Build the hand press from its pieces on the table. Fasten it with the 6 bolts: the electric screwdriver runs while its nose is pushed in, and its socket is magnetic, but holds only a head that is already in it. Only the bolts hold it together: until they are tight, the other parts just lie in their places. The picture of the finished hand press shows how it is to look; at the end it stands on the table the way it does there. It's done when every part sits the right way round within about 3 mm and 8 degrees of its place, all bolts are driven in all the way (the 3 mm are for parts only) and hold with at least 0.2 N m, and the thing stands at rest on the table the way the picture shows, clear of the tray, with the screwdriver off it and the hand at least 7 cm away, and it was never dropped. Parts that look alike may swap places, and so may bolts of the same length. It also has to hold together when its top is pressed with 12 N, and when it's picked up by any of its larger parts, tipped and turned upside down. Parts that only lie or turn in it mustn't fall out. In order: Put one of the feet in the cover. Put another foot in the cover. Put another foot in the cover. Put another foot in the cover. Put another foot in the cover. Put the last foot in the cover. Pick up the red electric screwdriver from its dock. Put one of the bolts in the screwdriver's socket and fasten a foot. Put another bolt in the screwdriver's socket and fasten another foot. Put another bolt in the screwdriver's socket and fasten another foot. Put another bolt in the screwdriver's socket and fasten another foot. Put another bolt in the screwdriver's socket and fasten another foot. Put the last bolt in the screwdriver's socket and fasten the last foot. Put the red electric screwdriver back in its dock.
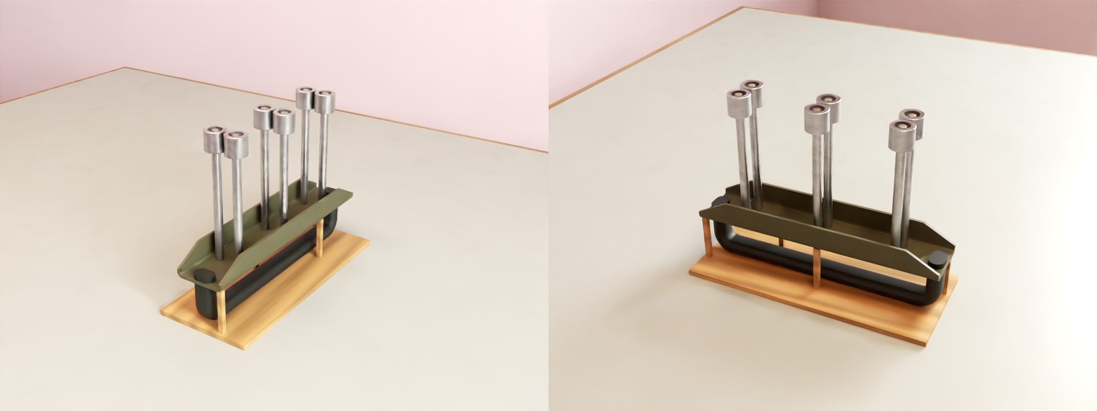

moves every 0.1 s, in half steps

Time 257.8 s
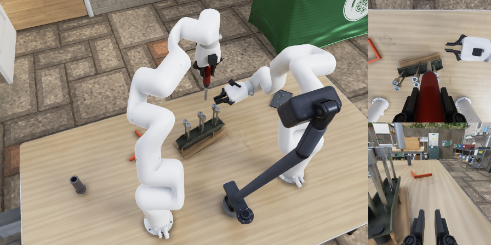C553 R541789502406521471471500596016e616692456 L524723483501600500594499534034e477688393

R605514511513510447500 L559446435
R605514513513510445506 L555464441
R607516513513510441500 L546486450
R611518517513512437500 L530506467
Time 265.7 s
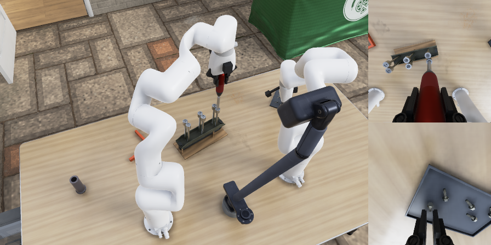C553 R638811514518598499503500600009e623681438 L538721468501600499594500534034e479683385

R500508502 L500502500
R500506500
R500502500 L500500500
hold
hold
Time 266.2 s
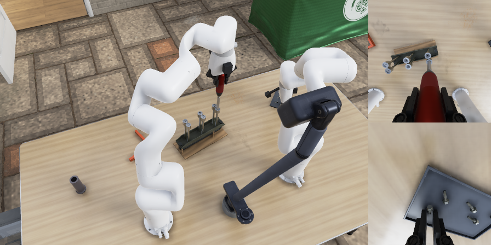C553 R638812514518598499503500600009e623681439 L538721468501600499594499534034e479683385

hold
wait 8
R500500500500500502491
hold
R500500500500500500500
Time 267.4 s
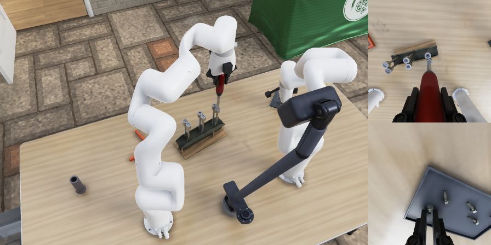C553 R638812514517599499503500600008e623681439 L538721468501600499594499534034e479683385

hold
hold
hold
hold
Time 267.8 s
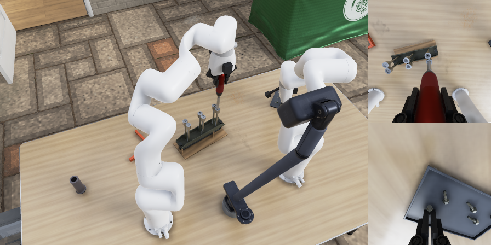C553 R638812514517599499503500600003e623681439 L538721468501600499594499534034e479683385

hold
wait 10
L500500500
L500506500
L500512500
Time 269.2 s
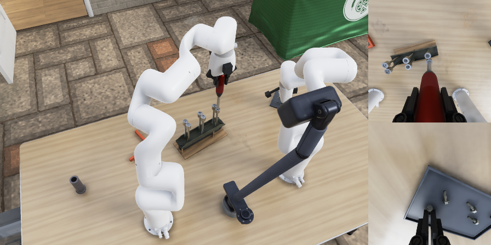C553 R638812514517599499503500600003e623681439 L538722468501600499594500534034e478683384

L500512500
L500512500
L500514500
L500514500
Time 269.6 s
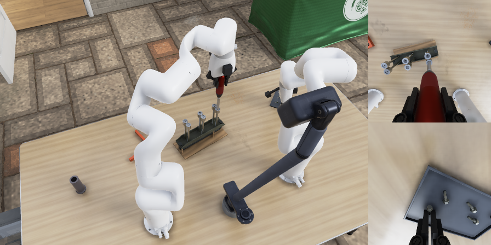C553 R638812514517599499503500600003e623681439 L538723468501600499594499534034e478683384

hold
L500514500
L500514500
L500516500
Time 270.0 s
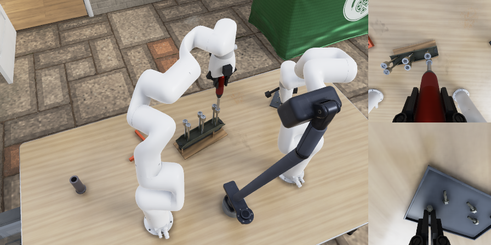C553 R638812514517599499503500600003e623681439 L538723468501600499594499534034e478683384

hold
L500516502
hold
L500516500
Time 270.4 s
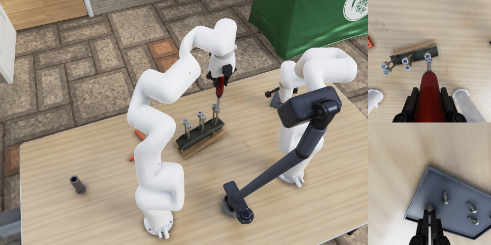C553 R638812514517599499503500600003e623681439 L538724468501600499594500534034e478683384

L500516500
hold
L500518502
hold
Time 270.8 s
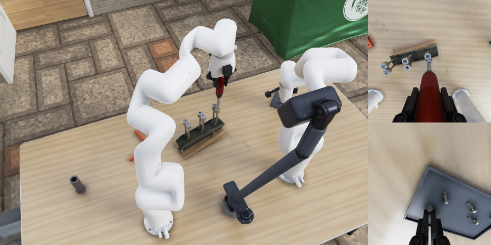C553 R638812514517599499503500600003e623681439 L538724468501600499594499534034e478683384

hold
hold
hold
hold
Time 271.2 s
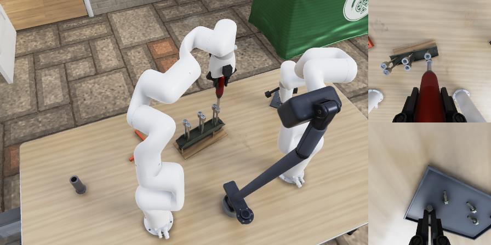C553 R638812514517599499503500600003e623681439 L538724468501600499594500534034e478683384

L500518500
hold
hold
hold
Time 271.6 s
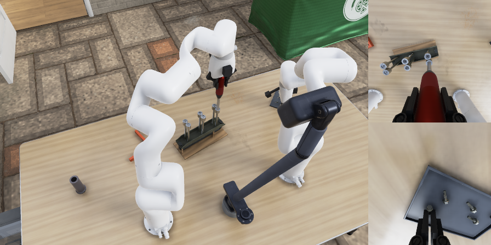C553 R638812514517599499503500600003e623681439 L538724468501600499594499534034e478683383

hold
hold
L500518502
hold
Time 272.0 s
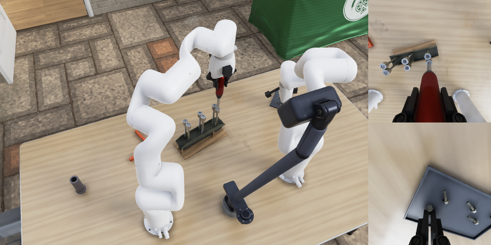C553 R638812514517599499503500600003e623681439 L538725468501600499594499534034e478683383

hold
hold
L500518500
hold
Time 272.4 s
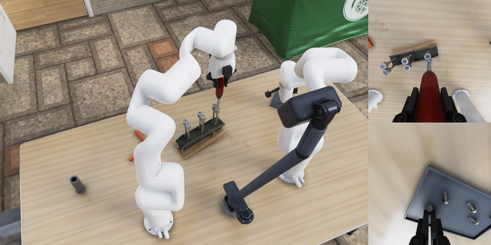C553 R638812514517599499503500600003e623681439 L538725468501600499594499535034e478683383

hold
hold
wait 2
Le508498490
hold
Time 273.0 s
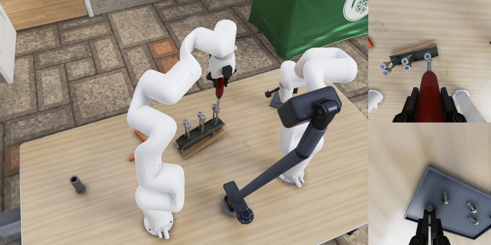C553 R638812514517599499503500600003e623681439 L538725468501600499594499534034e479682383

hold
hold
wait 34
R500496500 L498514502
R500486500 L498504502
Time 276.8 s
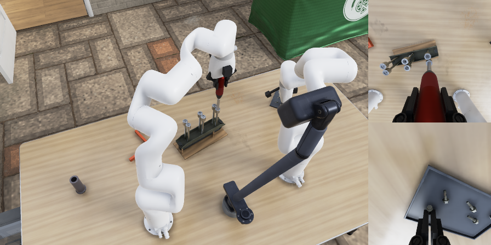C553 R638812514517599499503500600003e623681438 L538725468501600499594499534034e479682382

R492474500 L498486502
R468466498 L496460504
R440462493500496500500 L489440513
R419460490500494500500 L468442534
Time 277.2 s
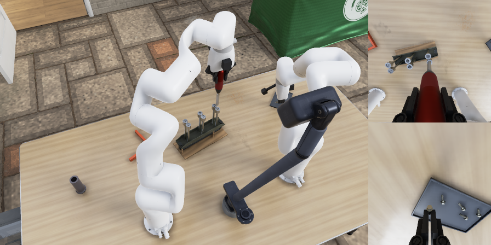C553 R631805513517599500502500600003e622679432 L537717469501600500594499534034e480684385

R407464488498492500500 L449476555
R401468489498492500500 L433506569
R401472491500492500500 L435524567
R416478492500492502500 L441540563
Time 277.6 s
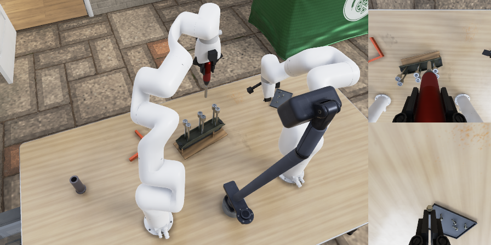C553 R608798510517599501495500600003e620677426 L523718484501600499594499534034e480689394

R423482490498492510500 L447550557
R420480492497492524500 L454558546
R411480490496492538500 L468560536
R403480491494490550500 L483544519
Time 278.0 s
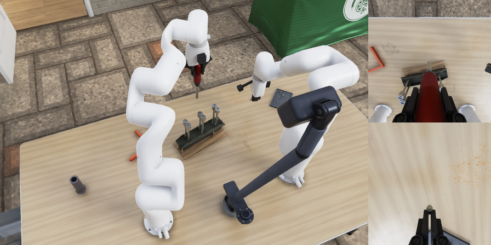C553 R590793508497600499489500599003e619677423 L514731493501600499594500534034e476691398

R395478489493488558500 L494526506
R391478487489488567500 L498510502
R393480485487490571500
R393480485486490575500
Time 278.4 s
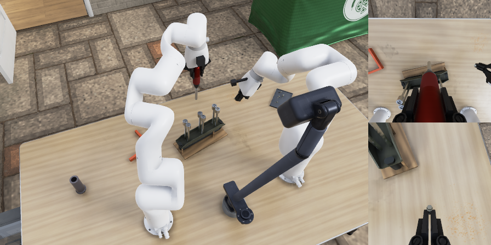C553 R567789504452587489480501598003e618677425 L513733493501600499594499534034e476690397

R393480487486490575500
R393480487484490577500
R393480487482492575500
R393484487481492571500
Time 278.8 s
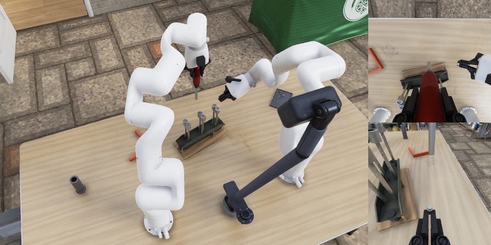C553 R546785501419553476473501596003e615682438 L513733493501600499594499534034e476690397

R397488487483492567500
R399492485481494561500
R409496486482496551500
R421502488488496539500
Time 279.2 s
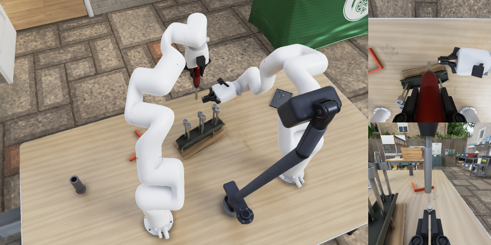C553 R522783497406508466466501594003e610693456 L513733493501600499594499534034e476690397

R443508491493498524500
R460510492497500512500
R474512493498500504506
R488508497
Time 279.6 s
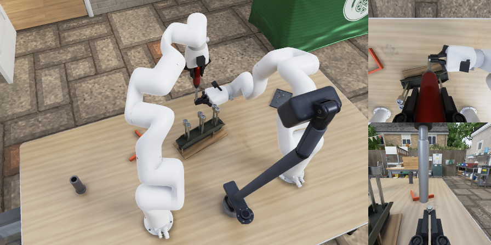C553 R514784496406499465465500594003e607700463 L513733493501600499594499534034e476690397

hold
R500500500
hold
hold
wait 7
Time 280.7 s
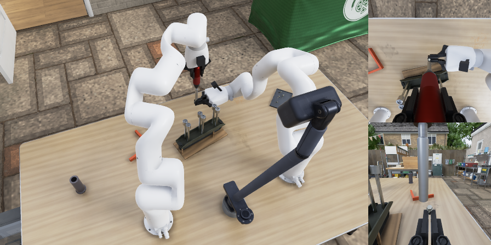C553 R514785496406499466466500594003e607700463 L513733493501600499594499534034e476690397

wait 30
R500500500500500500509 L500498502
L502502508
L503506512
L502508510
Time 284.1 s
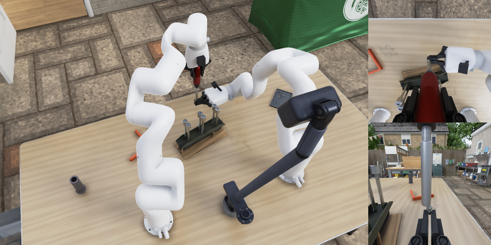C553 R514785496406499466466500594004e607700463 L514734495501600499594500534034e476691398

L500506508
L500510504
L498512500
L498508500
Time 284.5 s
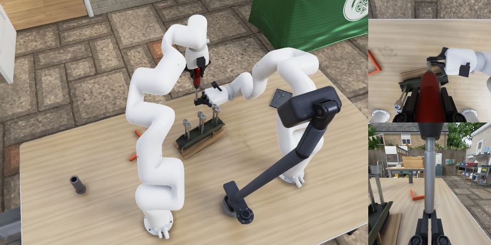C553 R514785496406499466466500594004e607700463 L514737496501600499594500534034e476691399

L500502500
hold
L500498498
L500494500
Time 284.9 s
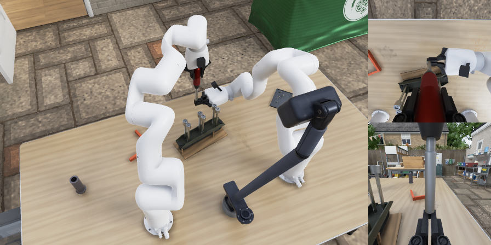C553 R514785496406499466466500594004e607700463 L514737495501600499594499534034e476691398

L500488498
L500486494
L498486490
L496490490
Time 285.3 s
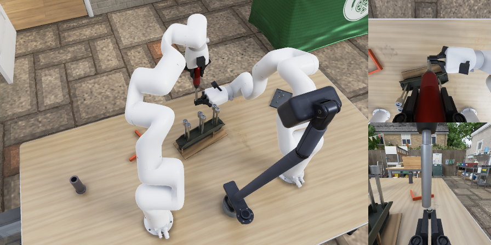C553 R514785496406499466466500594004e607700463 L513735494501600499594499534034e476690397

L496494492
hold
hold
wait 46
R500500500500500500497
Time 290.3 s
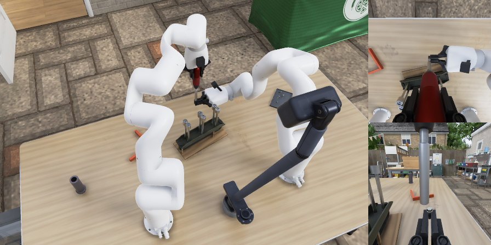C553 R514785496406499466466500594004e607700463 L513734493501600499594499534034e475690396

L498500504
L498504508
L498506508
L498506506
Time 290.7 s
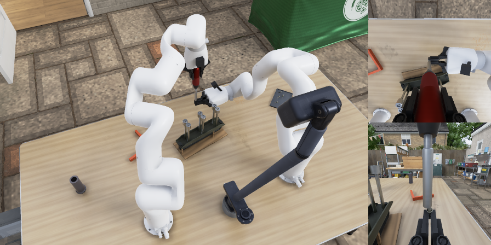C553 R514785496406499466466500594003e607700463 L513736495501600499594500534034e475691398

L498506504
L500508502
L502504500
hold
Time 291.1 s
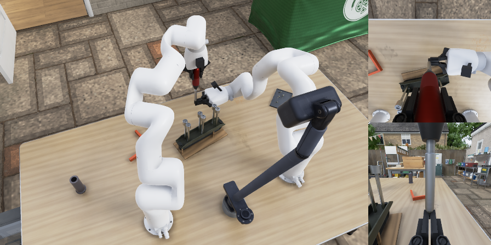C553 R514785496406499466466500594003e607700463 L513737495501600499594500534034e475691398

L500500502
L498498502
L496498500
L496498498
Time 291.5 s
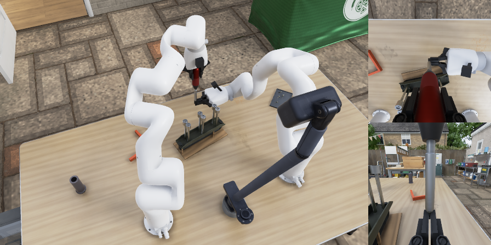C553 R514785496406499466466500594003e607700463 L512737495501600499594499534034e475691398

L498498496
L500498496
L504500496
L504500500
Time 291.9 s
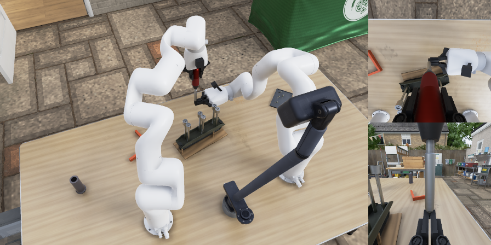C553 R514785496406499466466500594003e607700463 L513737495501600500594499534034e475690397

hold
L500502502
L498506500
L500510500
